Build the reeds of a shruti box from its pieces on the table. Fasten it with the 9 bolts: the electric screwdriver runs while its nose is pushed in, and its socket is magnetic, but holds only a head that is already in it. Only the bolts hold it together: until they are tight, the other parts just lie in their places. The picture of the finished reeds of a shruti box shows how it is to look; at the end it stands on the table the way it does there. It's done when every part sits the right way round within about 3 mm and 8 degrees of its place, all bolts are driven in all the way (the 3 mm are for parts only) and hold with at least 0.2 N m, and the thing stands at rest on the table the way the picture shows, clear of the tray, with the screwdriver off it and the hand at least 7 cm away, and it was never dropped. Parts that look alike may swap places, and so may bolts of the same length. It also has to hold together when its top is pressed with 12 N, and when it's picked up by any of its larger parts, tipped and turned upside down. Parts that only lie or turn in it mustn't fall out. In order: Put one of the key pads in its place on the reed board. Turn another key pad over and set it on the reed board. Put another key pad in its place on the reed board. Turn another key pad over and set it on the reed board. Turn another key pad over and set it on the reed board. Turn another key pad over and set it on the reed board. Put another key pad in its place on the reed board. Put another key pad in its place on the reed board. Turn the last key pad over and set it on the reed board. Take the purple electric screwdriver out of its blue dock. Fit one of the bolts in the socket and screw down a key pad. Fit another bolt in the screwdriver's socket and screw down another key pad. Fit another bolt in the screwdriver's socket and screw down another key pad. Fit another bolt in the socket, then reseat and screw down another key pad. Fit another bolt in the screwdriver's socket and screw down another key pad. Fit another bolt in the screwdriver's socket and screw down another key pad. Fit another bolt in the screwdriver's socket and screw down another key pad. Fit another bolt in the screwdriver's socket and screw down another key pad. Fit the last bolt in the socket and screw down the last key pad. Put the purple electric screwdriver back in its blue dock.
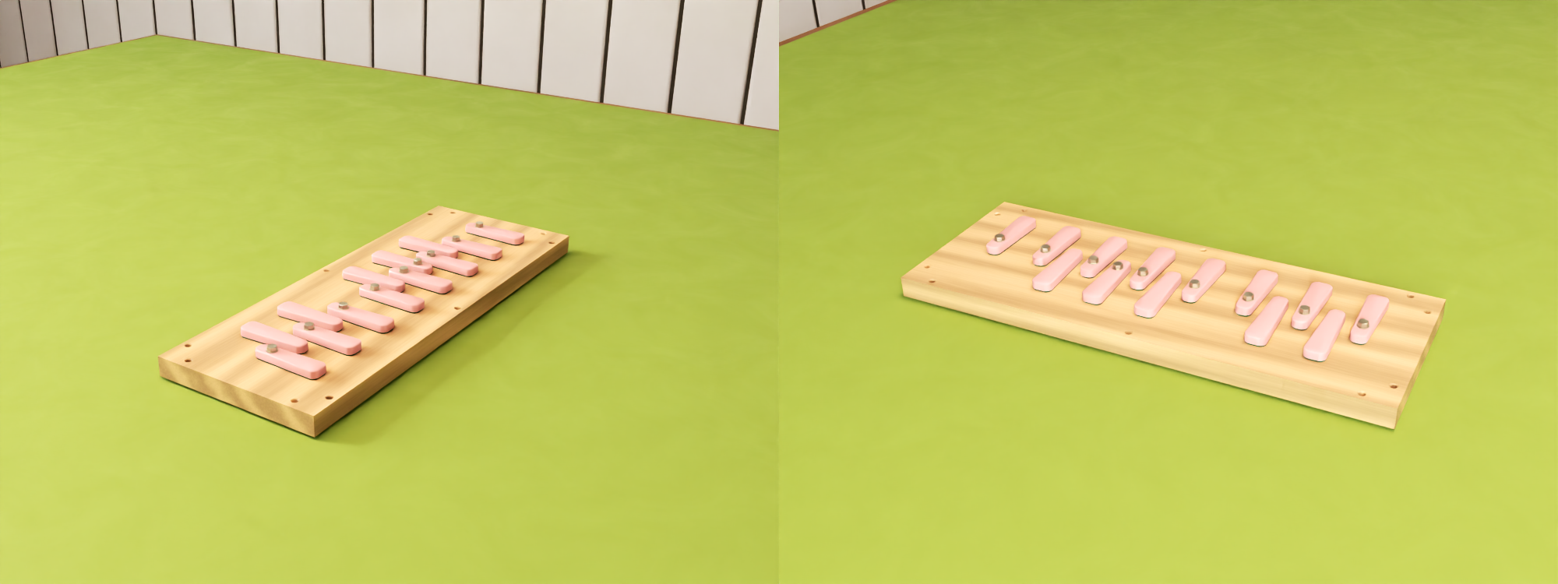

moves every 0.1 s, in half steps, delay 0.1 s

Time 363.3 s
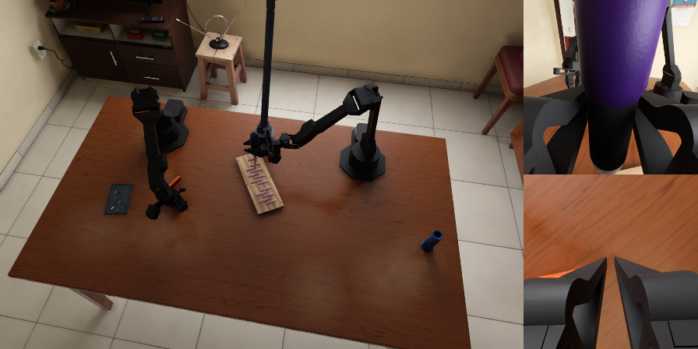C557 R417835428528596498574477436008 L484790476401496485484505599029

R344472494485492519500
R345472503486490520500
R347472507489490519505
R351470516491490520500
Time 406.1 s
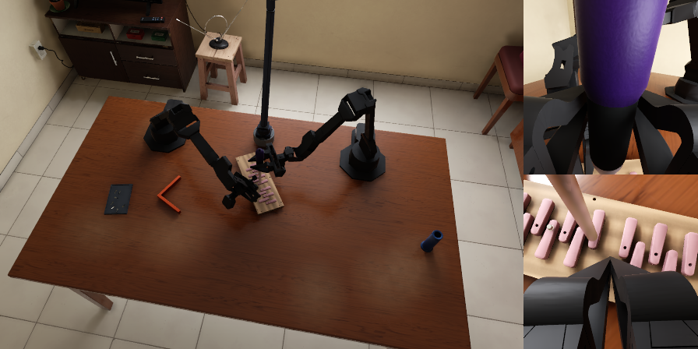C557 R498842457546582533564496423000 L489800462404496473473505596029

hold
hold
hold
hold
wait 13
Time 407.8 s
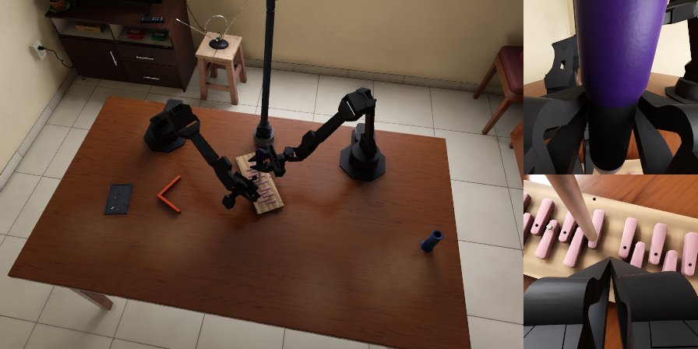C557 R498842457546582533564496423000 L489800462404496473473505596029

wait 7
L493462500
L494450498
L493440495
L495428494
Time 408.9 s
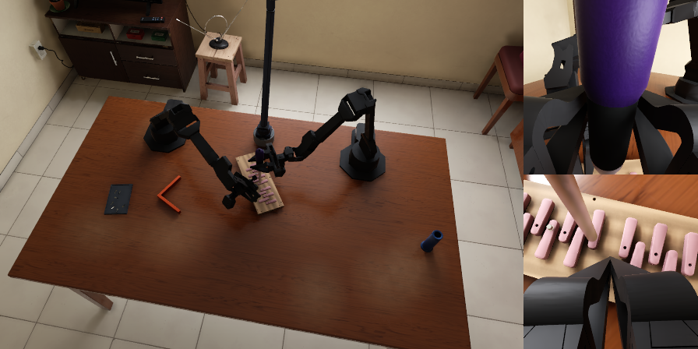C557 R498842457546582533564496423000 L489801462404497474473505596029

L496426492
L497424493
R508492503
hold
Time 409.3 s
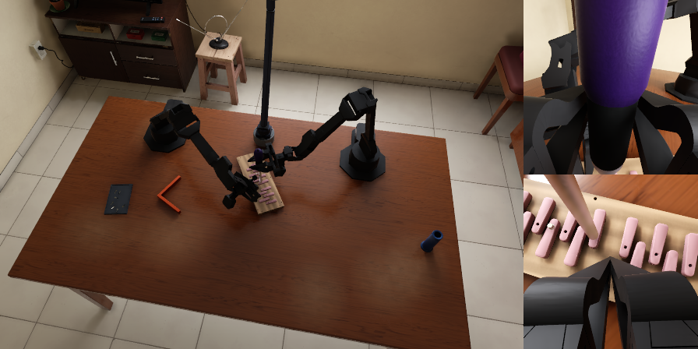C557 R498842457546582533564495423000 L489801462403500474474505596029

hold
hold
hold
hold
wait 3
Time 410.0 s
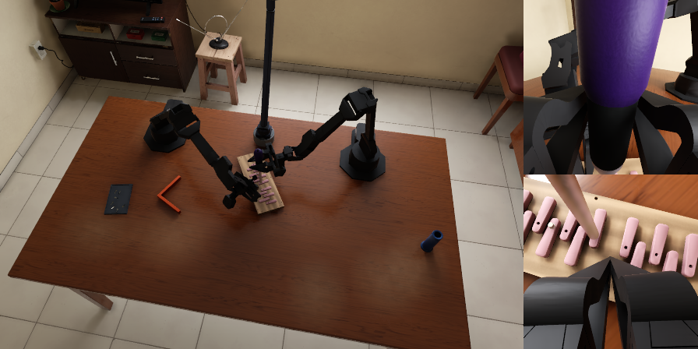C557 R498842457546582533564495423000 L489801462403500474474505596029

hold
hold
hold
hold
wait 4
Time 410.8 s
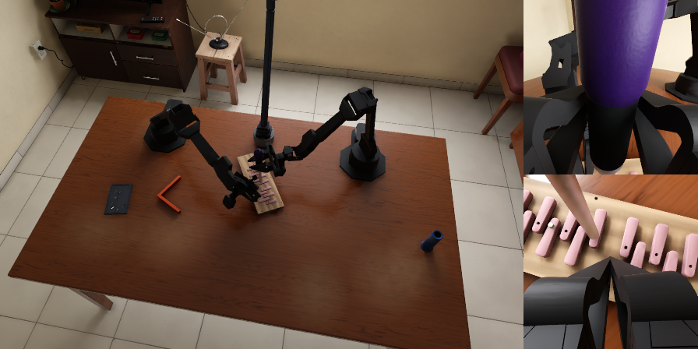C557 R498842457546582533564495423000 L489799462403499474474505596029

hold
hold
hold
hold
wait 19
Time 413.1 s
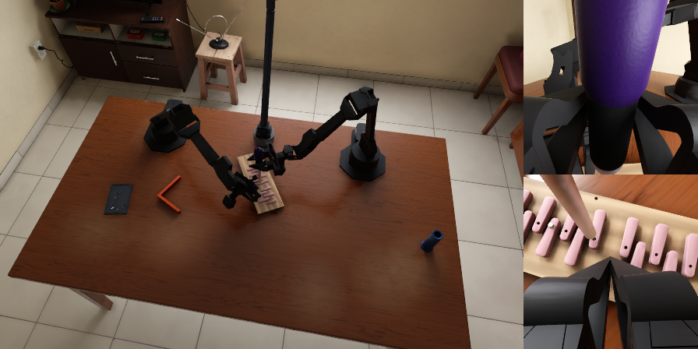C557 R498842457546582533564495423000 L489798462403498474474505596029

hold
hold
hold
hold
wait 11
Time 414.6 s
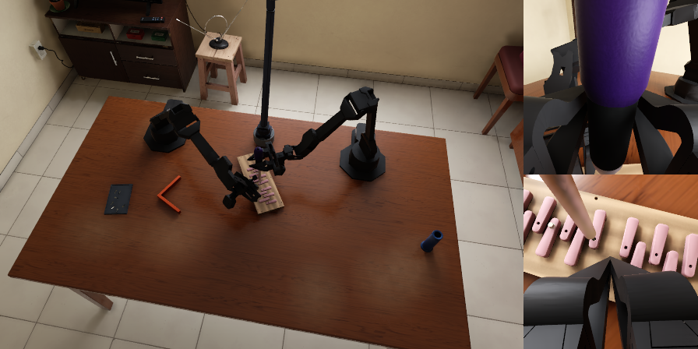C557 R498842457546582533564495423000 L489798462403498474474505596029

hold
hold
hold
hold
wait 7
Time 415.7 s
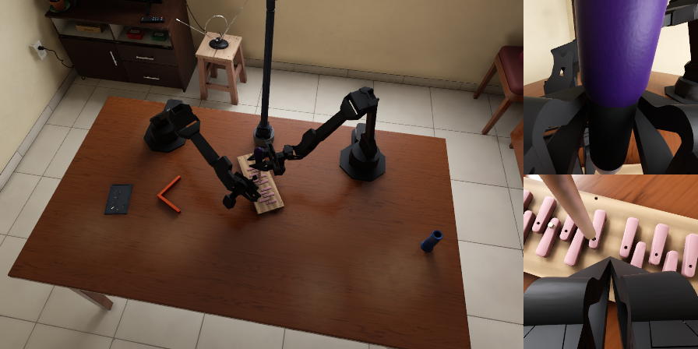C557 R498842457546582533564495423000 L488798462403498474474505596029

hold
hold
hold
hold
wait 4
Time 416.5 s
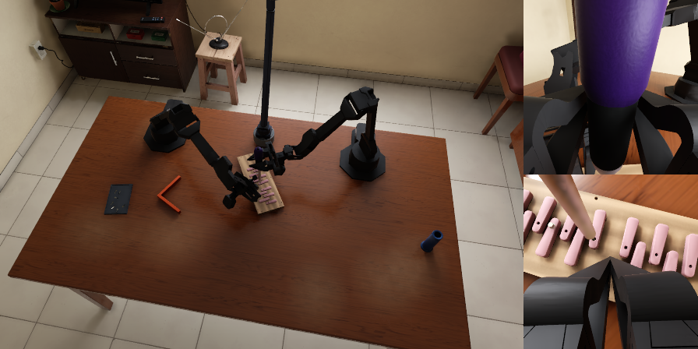C557 R498842457546582533564495423000 L488798462403498474474505596029

hold
hold
hold
hold
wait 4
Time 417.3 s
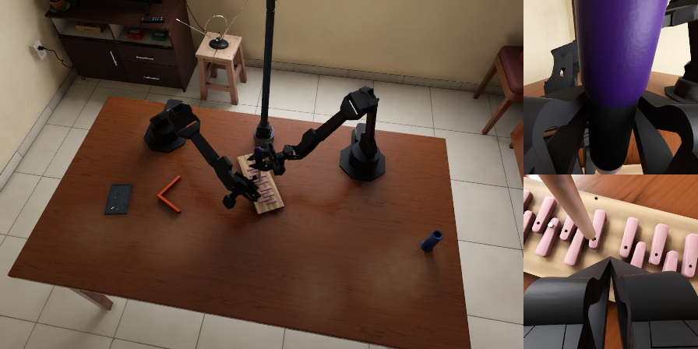C557 R498842457546582533564495423000 L488798462403498474474505596029

hold
hold
hold
hold
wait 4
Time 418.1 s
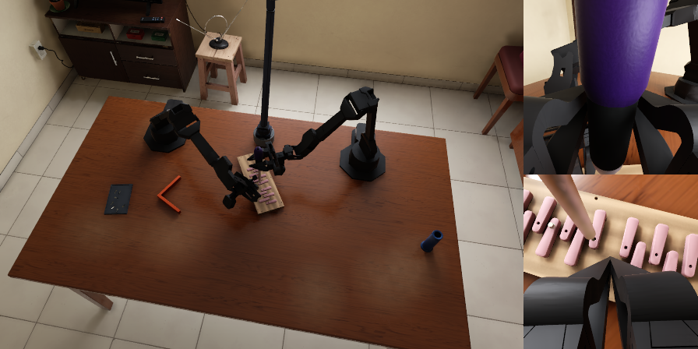C557 R498842457546582533564495423000 L488798462403498474474505596029

hold
hold
hold
hold
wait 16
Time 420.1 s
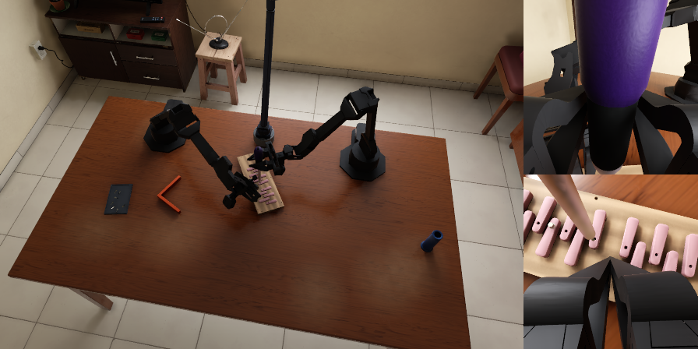C557 R498842457546582533564495423000 L488798462403498474474505596029

hold
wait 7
L501448498
L505448503
L512446511
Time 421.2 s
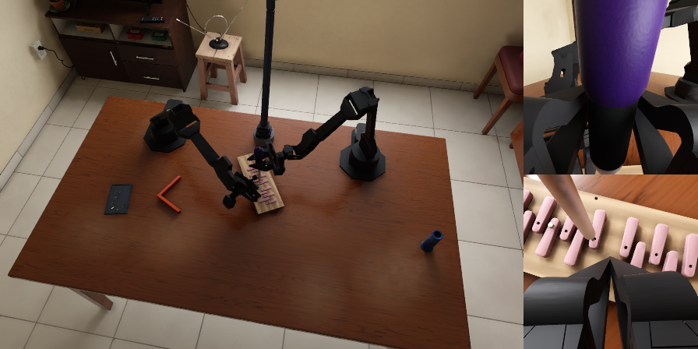C557 R498842457546582533564495423000 L488797462404498474474505596029

L520444521
L526446530
L527446535
L526448533
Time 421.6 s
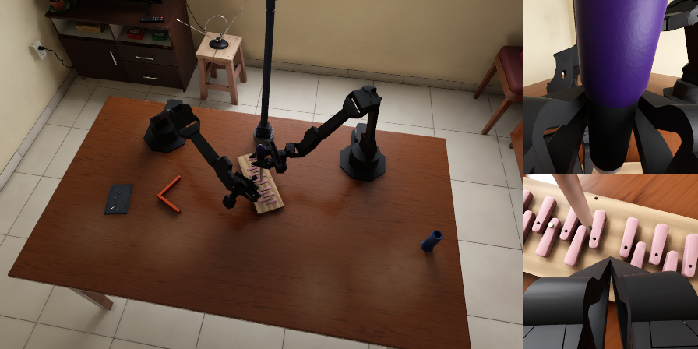C557 R498842457546582533564495423000 L492796465404497473473505596029

L521452526
L515454517
L509456511
hold
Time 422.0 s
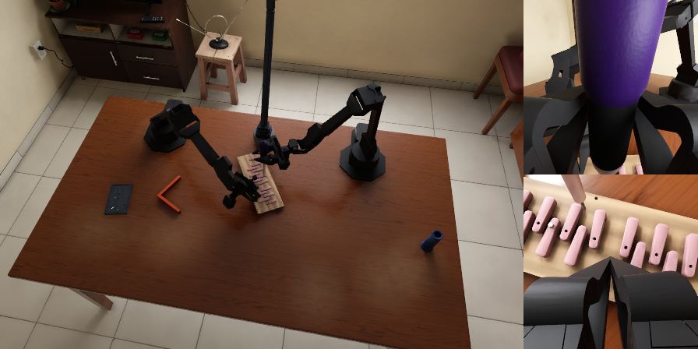C557 R498842457546582533564495423000 L494795468404497473473505596029

L504458505
hold
hold
hold
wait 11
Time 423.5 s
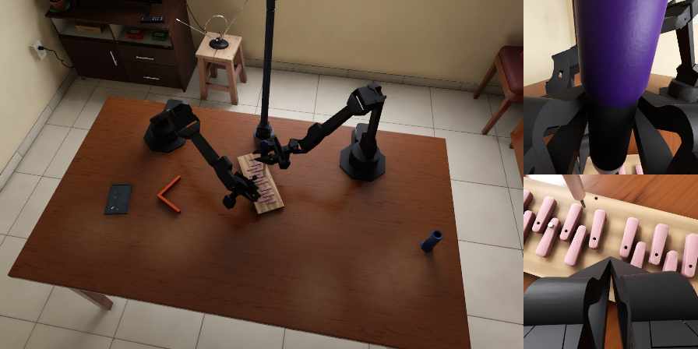C557 R498842457546582533564495423000 L494795468404497473473505596029

hold
hold
hold
hold
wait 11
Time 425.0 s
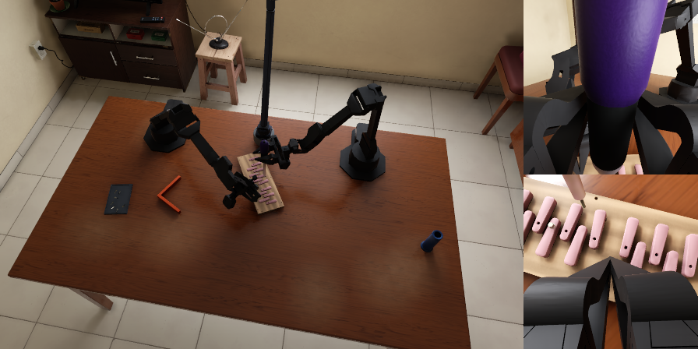C557 R498842457546582533564495423000 L494795468404497473473505596029

hold
hold
hold
hold
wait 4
